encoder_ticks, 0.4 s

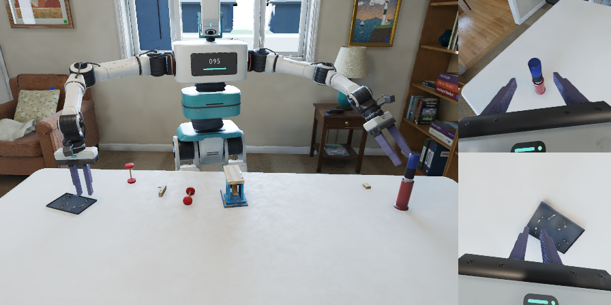R joints 81 75 -103 76 -86 68 11, 430 -548 52, 1 1 -100, -18 -98 -1, 27. L joints 76 54 -80 62 -129 51 -131, 700 552 187, 62 35 -71, 48 -88 -1, 89. Torso joints 378. Base. Camera 1511 -280 642, -89 22 -40, 24 97 0
2968,2896,874,2912,1065,2817,2179,27,2913,2663,1137,2751,575,2629,557,89,378,0,0,2048

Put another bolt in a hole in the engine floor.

2941,2879,868,2887,1065,2792,2182,27,2913,2663,1137,2751,575,2628,557,89,379,0,0,2048
